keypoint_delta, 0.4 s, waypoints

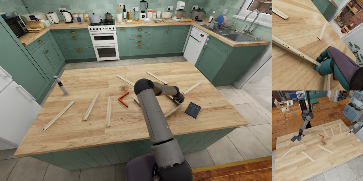R 362 760 619, 0 100 0, 84 0 54, 6, tips 14 35 124, 17 55 125, 5 57 125, -13 58 122, -28 57 110. Base. Camera 784, 0 71 70, 100 0 0

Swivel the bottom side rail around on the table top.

R492502457503499507498499488t507539479i503479491m500492497r501494498l500495499 B500500500
